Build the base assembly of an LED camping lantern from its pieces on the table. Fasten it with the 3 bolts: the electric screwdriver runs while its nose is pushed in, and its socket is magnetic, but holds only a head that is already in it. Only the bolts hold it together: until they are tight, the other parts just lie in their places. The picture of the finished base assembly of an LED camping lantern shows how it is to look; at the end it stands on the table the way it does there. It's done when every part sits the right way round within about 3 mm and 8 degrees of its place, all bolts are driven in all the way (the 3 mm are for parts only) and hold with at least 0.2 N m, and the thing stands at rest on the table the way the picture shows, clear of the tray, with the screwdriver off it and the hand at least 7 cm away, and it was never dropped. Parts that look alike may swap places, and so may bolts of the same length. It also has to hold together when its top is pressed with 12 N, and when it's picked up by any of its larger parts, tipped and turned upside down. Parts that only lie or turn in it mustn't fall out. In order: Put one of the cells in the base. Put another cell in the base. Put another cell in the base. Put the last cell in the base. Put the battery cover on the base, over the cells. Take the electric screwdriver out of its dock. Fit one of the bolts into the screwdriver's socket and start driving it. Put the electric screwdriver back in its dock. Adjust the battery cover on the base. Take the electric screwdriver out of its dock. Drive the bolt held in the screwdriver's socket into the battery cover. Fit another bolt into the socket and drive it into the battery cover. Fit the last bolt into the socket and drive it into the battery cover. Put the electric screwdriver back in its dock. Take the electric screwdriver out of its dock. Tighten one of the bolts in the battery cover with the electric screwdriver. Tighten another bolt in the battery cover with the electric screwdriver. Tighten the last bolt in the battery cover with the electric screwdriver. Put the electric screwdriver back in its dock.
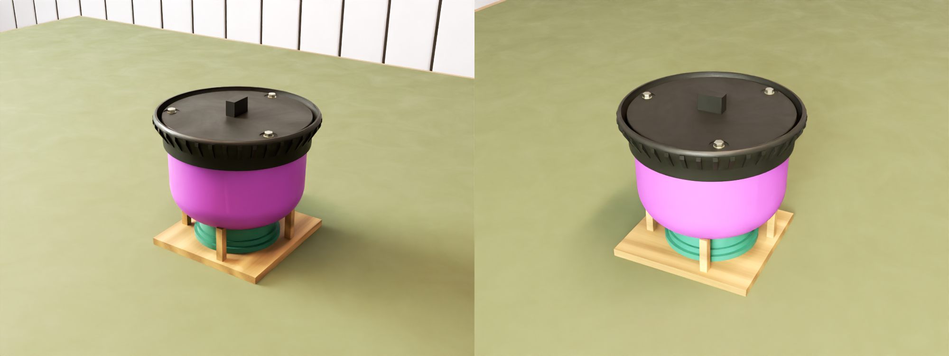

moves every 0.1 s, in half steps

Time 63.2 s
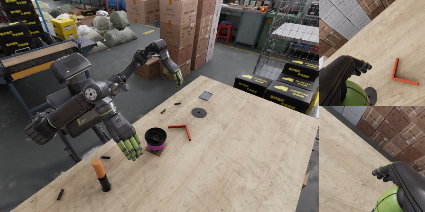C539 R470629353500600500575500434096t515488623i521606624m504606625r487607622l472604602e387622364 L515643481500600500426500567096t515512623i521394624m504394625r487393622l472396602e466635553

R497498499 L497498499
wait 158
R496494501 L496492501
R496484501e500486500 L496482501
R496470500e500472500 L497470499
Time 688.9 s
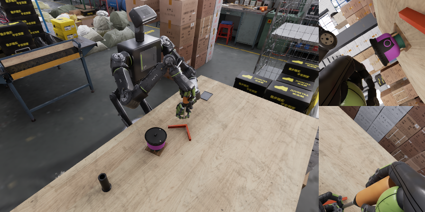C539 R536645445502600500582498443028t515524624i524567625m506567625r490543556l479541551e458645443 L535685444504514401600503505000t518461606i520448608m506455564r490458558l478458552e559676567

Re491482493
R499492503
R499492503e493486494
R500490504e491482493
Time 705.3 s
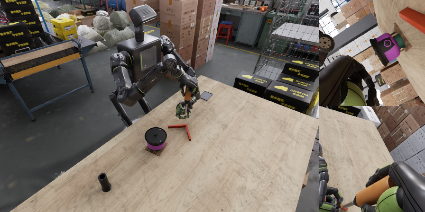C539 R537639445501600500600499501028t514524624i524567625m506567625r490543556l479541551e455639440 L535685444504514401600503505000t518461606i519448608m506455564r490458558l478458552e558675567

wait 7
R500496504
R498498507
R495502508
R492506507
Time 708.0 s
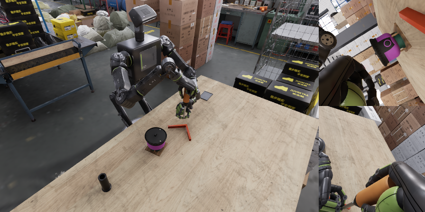C539 R536644446501600500600499501028t514524624i523567626m506567625r490543556l479541551e453642440 L535685444504514401600503505000t518461606i519448608m506455564r490458558l478458552e558675567

R500496504
R499498503
hold
R498498501 Lt501497499
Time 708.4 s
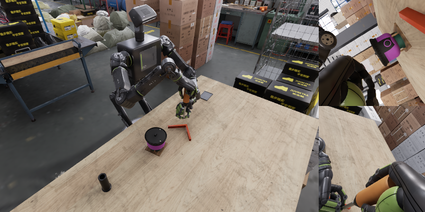C539 R536644446501600500600499501028t514524624i523567626m506567625r490543556l479541551e453643440 L535685444504514401600503505000t517461606i519448608m506455564r490458558l478458552e558675567

R499498503
hold
R500498504
R501498504
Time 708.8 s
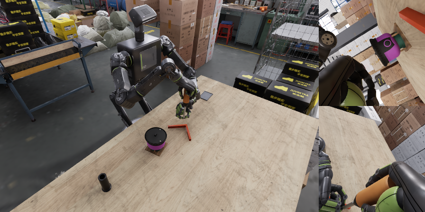C539 R536645446501600500600499501028t514524624i523567626m506567625r490543556l479541551e452643440 L535685444504514401600503505000t517461606i519448608m506455564r490458558l478458552e558675567

hold
R501498502
hold
R499496503
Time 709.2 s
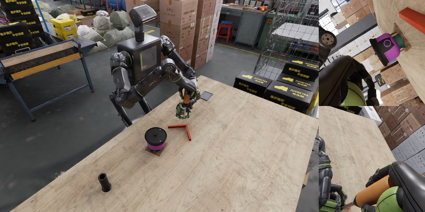C539 R536645446501600500600499501028t514524624i523567626m506567625r490543556l479541551e453643440 L535685444504514401600503505000t517461606i519449608m506455564r490458558l478458552e558675567

hold
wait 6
Rt503521494
hold
hold
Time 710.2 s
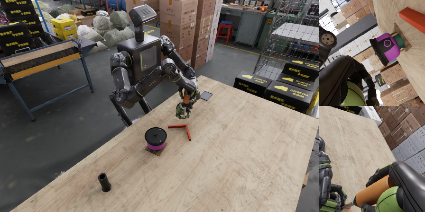C539 R536645446501600500600499501028t515524624i523567626m506567625r490543556l479541551e453643440 L535685444504514401600503505000t517461606i519449608m506455564r490458558l478458552e558675567

Rt502521494
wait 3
R500496504500498500500
R502496506500492500500
R502494506500486500500
R501496504500484500500t501521494
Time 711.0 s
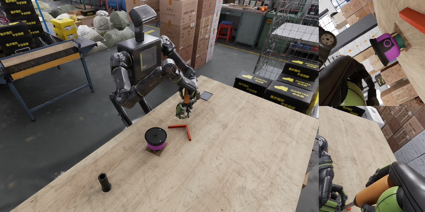C539 R537645446501600501600499507028t515524624i523567626m506567625r490543556l479541551e453643441 L535685444504514401600503505000t518461606i519448608m506455564r490458558l478458552e558675567

R500496504500484500500
R498496505500484500500
R495496504500482500500
R496496501500482500500
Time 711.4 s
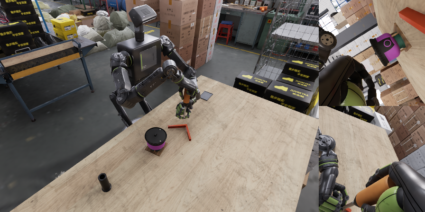C539 R536645446501600501598499520028t515524624i523567626m506567625r490543556l479541551e454643441 L535685444504514401600503505000t518461606i519448608m506455564r490458558l478458552e558675567

R498496501500484500500
R500494500498484501500
R502496499498484501500
R503496503500484500500
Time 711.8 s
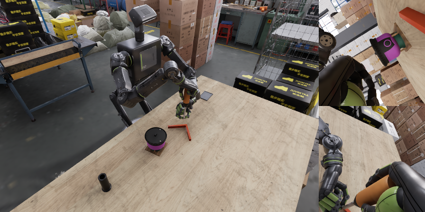C539 R536645445501600501595499530028t514524624i523567626m506567625r490543556l479541551e455642441 L535685444504514401600503505000t518461606i519448608m506455564r490458558l478458552e558675567

R504496505501484502500
R504496505500484500500
R501496508500484500500
R499496509500484500500
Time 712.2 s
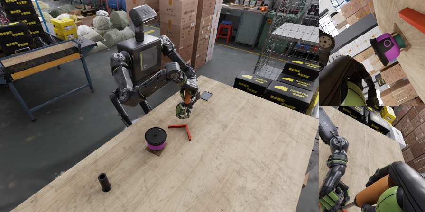C539 R537645446500600501590499543028t514524624i523567626m506567625r490543556l479541551e457641442 L535685444504514401600503505000t518461606i519448608m506455564r490458558l478458552e558675567

R496496508500482500500
R493496505500484500500
R493496503500484500500
R496496500500484500500
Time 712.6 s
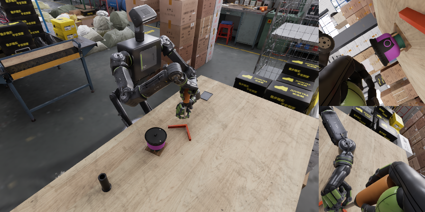C539 R536645446500600501585499553028t514524624i523567626m506567625r490543556l479541551e459641442 L535685444504514401600503505000t518461606i519448608m506455564r490458558l478458552e558675567

R497496499500486500500
R501496502500502500500
R503496503498518501500
R503496503498526501500
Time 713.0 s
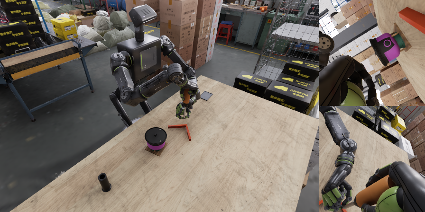C539 R536645446500600501584499554028t514524624i523567626m506567625r490543556l479541551e459641442 L535685444504514401600503505000t518461606i519448608m506455564r490458558l478458552e558675567

R501496504500528500500
R499496503500528500500
R499496503499528498500
R499496503499528498500
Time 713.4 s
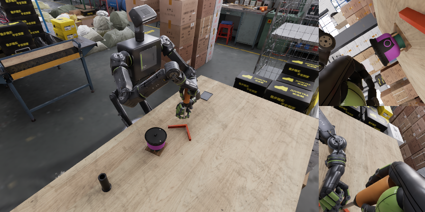C539 R536645446500600501594499535028t514524624i523567626m506567625r490543556l479541551e456642441 L535685444504514401600503505000t518461606i519449608m506455564r490458558l478458552e558675567

R499496503500528500500
R499496503500528500500
R500496504499528498500
R500496504499528498500
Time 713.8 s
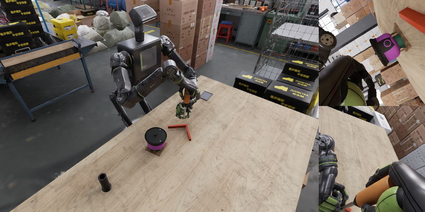C539 R536645446501600501599499514028t514524624i523567626m506567625r490543556l479541551e454643441 L535685444504514401600503505000t518461606i519449608m506455564r490458558l478458552e558675567

R499496503498528501500
R499496503498528501500
R499494503499528498500t503521494
R499496503499526498500i498488496
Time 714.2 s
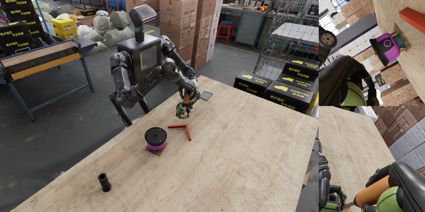C539 R536645446502600500600498493028t514524624i523567626m506567625r490543556l479541551e453643440 L535685444504514401600503505000t518461606i519449608m506455564r490458558l478458552e558675567

R499496503500526500500
R499496503500528500500
R500496504498528501500
R500496504498528501500
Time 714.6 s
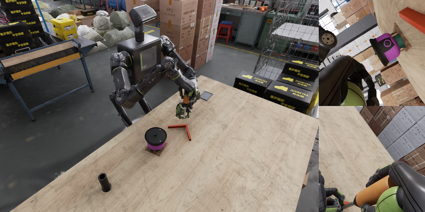C539 R536645445502600500597498475028t515524624i523567625m506567625r490543556l479541551e453643441 L535685444504514401600503505000t518461606i519448608m506455564r490458558l478458552e558675567

R500496504499528498500
R499494503499526498500t502521495
R499496503500526500500
R500496504498528501500
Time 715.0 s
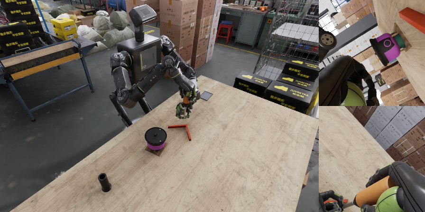C539 R536645446502600499588498453028t515524624i523567625m506567625r490543556l479541551e455643441 L535685444504514401600503505000t518461606i519448608m506455564r490458558l478458552e558675567

R500496504498526501500m500491497
R499496503500516500500t501521494
hold
hold
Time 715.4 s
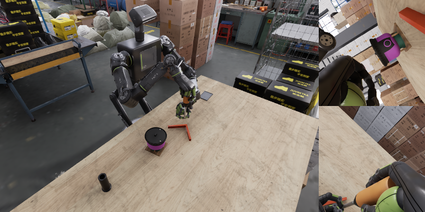C539 R536645446502600499582498443028t514524624i523567625m506567625r490543556l479541551e456642441 L535685444504514401600503505000t518461606i519448608m506455564r490458558l478458552e558675567

Ri499489497
Re527536520
R500496504t502521494
R500494506t503521494e506506504
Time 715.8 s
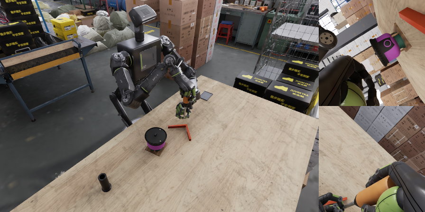C539 R536645446502600499582498443028t514524624i524567625m506567625r490543556l479541551e460647444 L535685444504514401600503505000t518461606i519448608m506455564r490458558l478458552e558675567

R500490504
R499490503e493486492
hold
R500492500e491484493
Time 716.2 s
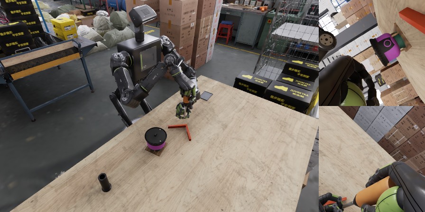C539 R536644446502600498582498443028t514524624i524567625m506567625r490543556l479541551e459644443 L535685444504514401600503505000t518461606i519448608m506455564r490458558l478458552e558675567

R501492502
R499490503e491484493
R497492503
R499488503
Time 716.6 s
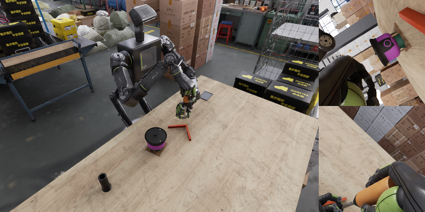C539 R536643446502600499582498443028t514524624i524567625m506567625r490543556l479541551e457641441 L535685444504514401600503505000t518461606i519448608m506455564r490458558l478458552e558675567

R499488503
R499486503
R499486503
Lt499497498
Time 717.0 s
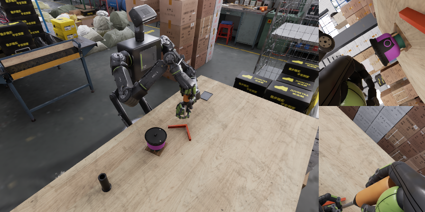C539 R536642445502600499582498443028t514524624i524567625m506567625r490543556l479541551e458640441 L535685444504514401600503505000t518461606i519448608m506455564r490458558l478458552e558675567

hold
hold
hold
hold
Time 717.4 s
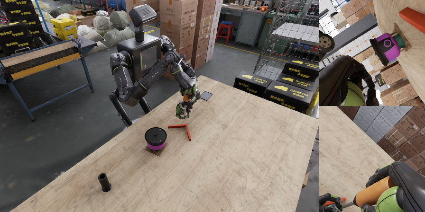C539 R536641445502600499582498443028t514524624i524567625m506567625r490543556l479541551e458640441 L535685444504514401600503505000t517461606i519448608m506455564r490458558l478458552e558675567

hold
R499492503
R497482503499496498500e496488495
R491474499499490498500
R479470489500484500500 Lt501497499
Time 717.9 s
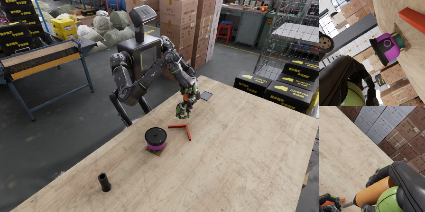C539 R535639445503600498584497446028t514524624i524567625m506567625r490543556l479541551e456638441 L535685444504514401600503505000t517461606i519448608m506455564r490458558l478458552e559676567

R464474479500480500500
R442486466500472500500
R426496455502466499500
R417502450502462499500
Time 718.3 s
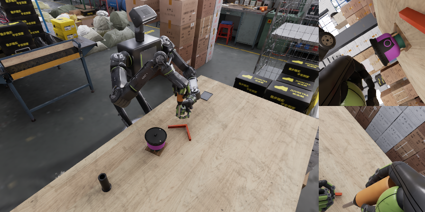C539 R526637439502600499592497460028t515524624i524567625m506567625r490543556l479541551e444639438 L535685444504514401600503505000t517461606i519449608m506455564r490458558l478458552e559675567

R415504449502462499500
R416508448502462499500
R421510449502462499500
R423512450500462500500
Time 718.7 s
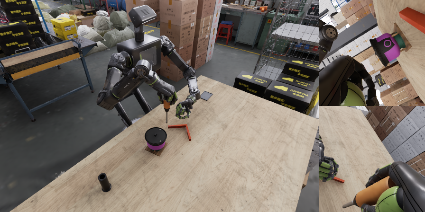C539 R506639426504600502600497492028t515524624i524567625m506567625r490543556l479541551e427642437 L535685444504514401600503505000t517461606i519449608m506455564r490458558l478458552e559675567

R430510451500466500500
R444510463500472500500
R460508479500480500500
R479502491
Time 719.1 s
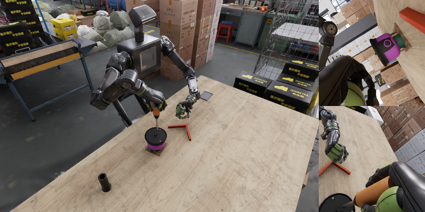C539 R494642418504600503599496511028t515524624i524567625m506567625r490543556l479541551e418642438 L535685444504514401600503505000t517461606i519449608m506455564r490458558l478458552e559676567

R496496500501498502500
hold
R501496504
R499496503498500501500
